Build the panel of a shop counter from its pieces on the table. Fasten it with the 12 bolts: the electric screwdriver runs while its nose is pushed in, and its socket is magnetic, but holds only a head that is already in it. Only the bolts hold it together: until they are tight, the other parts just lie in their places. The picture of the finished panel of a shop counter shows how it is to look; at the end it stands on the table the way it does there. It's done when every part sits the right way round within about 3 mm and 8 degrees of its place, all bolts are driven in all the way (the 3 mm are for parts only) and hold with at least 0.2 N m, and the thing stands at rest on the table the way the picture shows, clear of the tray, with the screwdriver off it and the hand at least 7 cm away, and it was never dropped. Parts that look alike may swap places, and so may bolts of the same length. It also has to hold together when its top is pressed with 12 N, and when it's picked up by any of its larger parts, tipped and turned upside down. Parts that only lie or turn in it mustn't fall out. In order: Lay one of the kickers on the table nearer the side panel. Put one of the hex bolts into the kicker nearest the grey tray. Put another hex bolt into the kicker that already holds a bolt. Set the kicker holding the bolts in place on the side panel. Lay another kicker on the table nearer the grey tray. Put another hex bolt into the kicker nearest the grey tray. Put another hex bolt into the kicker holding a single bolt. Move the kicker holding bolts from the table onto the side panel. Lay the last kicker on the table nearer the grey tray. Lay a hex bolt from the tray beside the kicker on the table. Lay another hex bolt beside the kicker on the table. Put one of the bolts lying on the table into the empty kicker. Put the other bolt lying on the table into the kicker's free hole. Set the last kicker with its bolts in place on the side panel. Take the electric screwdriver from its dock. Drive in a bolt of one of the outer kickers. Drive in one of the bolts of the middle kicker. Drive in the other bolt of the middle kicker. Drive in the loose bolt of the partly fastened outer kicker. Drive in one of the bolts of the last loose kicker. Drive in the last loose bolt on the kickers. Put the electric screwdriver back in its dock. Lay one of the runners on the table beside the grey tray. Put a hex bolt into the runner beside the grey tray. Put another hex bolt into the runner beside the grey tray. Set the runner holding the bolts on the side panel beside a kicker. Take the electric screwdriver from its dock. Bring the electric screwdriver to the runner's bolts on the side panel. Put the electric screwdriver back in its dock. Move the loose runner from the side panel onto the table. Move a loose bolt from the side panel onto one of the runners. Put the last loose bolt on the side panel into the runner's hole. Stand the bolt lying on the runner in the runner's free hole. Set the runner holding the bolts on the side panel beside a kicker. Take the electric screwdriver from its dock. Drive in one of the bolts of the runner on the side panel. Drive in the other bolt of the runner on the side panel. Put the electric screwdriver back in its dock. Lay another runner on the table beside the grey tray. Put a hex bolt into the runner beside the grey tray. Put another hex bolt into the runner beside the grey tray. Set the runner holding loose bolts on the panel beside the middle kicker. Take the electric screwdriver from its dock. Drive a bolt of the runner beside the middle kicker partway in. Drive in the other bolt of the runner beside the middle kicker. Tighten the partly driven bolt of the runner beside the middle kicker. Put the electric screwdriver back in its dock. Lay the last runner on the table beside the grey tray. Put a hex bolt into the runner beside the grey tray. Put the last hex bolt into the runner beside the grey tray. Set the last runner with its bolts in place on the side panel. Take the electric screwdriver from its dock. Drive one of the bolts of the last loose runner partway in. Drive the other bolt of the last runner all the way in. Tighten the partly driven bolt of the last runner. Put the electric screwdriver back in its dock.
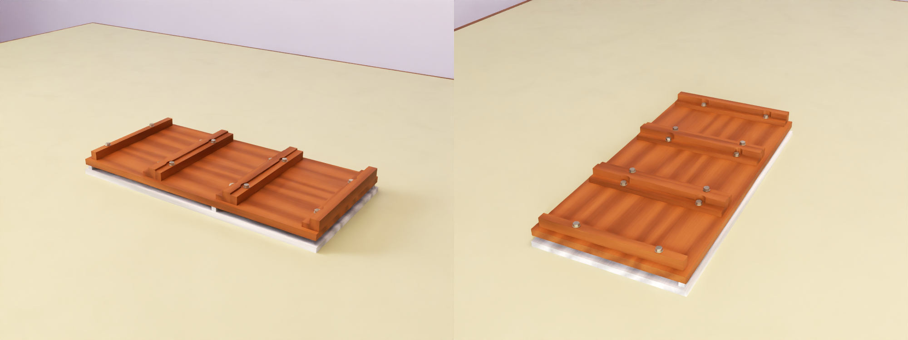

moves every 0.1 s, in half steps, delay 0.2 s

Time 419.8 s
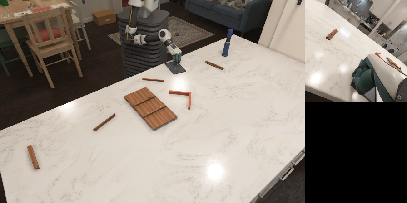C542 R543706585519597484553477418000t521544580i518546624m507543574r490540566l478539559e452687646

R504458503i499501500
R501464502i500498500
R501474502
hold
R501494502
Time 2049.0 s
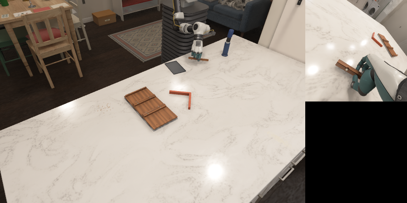C542 R578703588500600503486503401006t517532607i518560608m507545563r490543556l478541551e552675682

hold
hold
hold
Ri501495498
hold
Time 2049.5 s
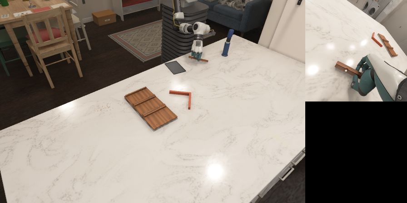C542 R578703588500600503486503401005t517532607i518560607m507545563r490543556l478541551e552675682

hold
hold
Rt501504497
hold
hold
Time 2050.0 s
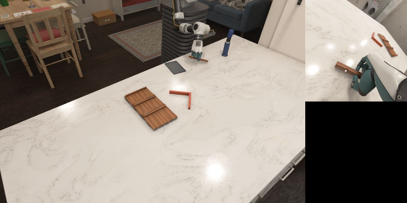C542 R578703588500600503486503401004t517532607i518559607m507545563r490543556l478541551e552675682

hold
hold
hold
hold
hold
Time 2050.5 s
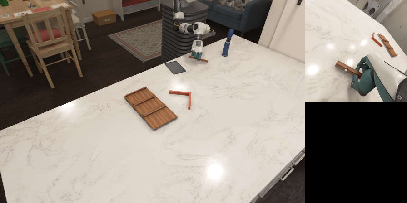C542 R578703588500600503486503401004t518533607i518559607m507545563r490543556l478541551e552675682

hold
hold
hold
R496494500
R489492494
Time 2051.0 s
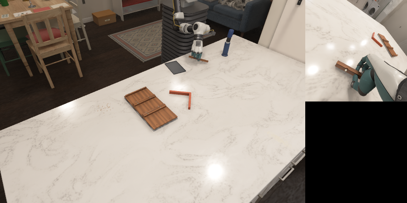C542 R578703588500600503486503401004t518533607i518559607m507545563r490543556l478541551e552675682

R474488488
R458484476502500499500
R439478464504500498500
R423474454503500496500
R417470450503500496500i500496499
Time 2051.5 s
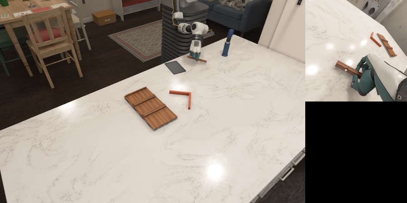C542 R572701584500600504486504401004t518533607i518559607m507545563r490543556l478541551e546672678

R413466446503498496500t500504497
R417464446505498496500
R416468448
R420472451504500498500
R427476452504500498500
